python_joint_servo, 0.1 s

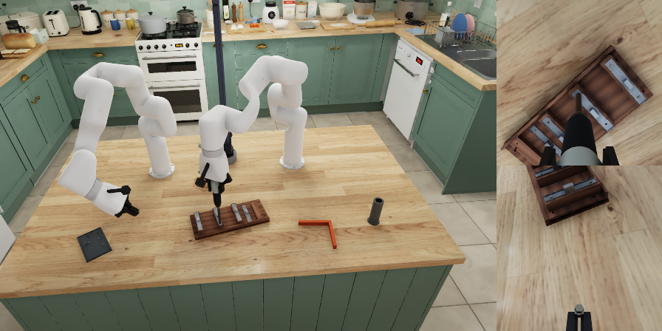R joints -24 12 -2 127 41 70 -129, 461 -371 115, -2 69 -72, 98 -13 -15, 2. L joints 40 16 1 96 0 66 11, 485 -35 231, 2 -2 -100, -49 -87 1, 34. Camera 1444 44 1028, -80 4 -60, 7 100 -3
right.servo_j([-0.412, 0.215, -0.032, 2.216, 0.718, 1.227, -2.259])
right.gripper.move(0.002)
left.servo_j([0.690, 0.285, 0.019, 1.676, -0.001, 1.160, 0.198])
left.gripper.move(0.034)

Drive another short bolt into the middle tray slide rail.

right.servo_j([-0.439, 0.246, 0.003, 2.264, 0.852, 1.282, -2.492])
right.gripper.move(0.000)
left.servo_j([0.692, 0.286, 0.019, 1.690, -0.004, 1.147, 0.199])
left.gripper.move(0.000)
